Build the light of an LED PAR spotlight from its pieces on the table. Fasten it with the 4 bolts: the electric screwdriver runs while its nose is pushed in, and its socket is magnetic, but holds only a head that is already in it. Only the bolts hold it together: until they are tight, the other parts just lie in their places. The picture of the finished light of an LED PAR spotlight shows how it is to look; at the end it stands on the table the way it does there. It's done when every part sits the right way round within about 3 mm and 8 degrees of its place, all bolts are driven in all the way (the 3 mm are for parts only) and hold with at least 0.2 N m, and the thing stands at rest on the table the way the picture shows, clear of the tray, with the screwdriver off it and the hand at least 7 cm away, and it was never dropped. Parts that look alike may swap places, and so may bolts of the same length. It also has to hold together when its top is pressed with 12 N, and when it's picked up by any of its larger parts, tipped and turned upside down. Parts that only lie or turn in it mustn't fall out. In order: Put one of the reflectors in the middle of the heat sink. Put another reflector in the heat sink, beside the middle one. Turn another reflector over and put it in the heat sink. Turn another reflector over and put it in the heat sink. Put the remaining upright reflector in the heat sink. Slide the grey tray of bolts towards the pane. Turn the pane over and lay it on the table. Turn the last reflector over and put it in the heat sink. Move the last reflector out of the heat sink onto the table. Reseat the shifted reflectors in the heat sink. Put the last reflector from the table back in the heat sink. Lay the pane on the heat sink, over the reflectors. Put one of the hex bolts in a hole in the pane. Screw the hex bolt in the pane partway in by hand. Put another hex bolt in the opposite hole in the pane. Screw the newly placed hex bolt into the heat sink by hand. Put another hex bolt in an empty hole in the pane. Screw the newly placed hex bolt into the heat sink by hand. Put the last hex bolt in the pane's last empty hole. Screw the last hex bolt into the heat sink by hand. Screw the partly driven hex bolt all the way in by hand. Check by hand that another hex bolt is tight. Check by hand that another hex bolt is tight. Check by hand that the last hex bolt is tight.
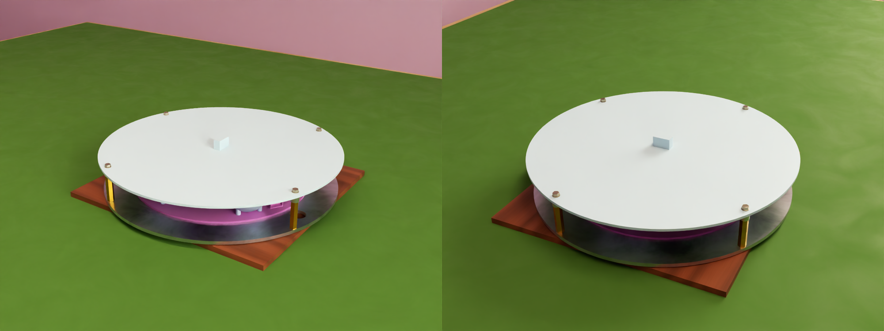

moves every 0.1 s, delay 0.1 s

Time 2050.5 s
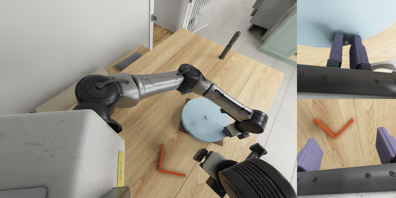C560 R550605246513598512570500428094e568577164 L608659287499600500595501533016e542600334

hold
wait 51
L500500500500499500484
hold
hold
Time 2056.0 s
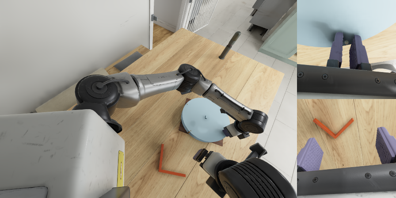C560 R550605246513598512570500428094e568577164 L608658287499600501594500533016e542600334

hold
hold
hold
hold
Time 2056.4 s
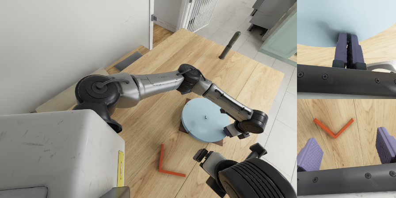C560 R550605246513598512570500428094e568577164 L608658287499600501594500533005e542600334

L500502500e501497501
L500504500
L499506500
L498509500
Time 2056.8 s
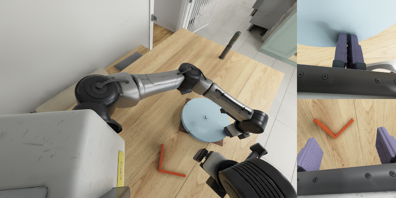C560 R550605246513598512570500428094e568577164 L608658287499600500594501533005e543599334

L498510500
L497511500
hold
hold
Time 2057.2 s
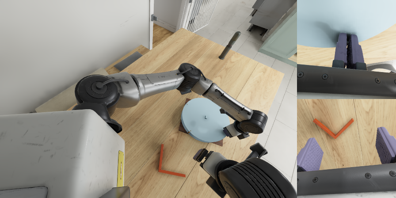C560 R550605246513598512570500428094e568577164 L608659287500600500594500533005e542599334

hold
hold
hold
hold
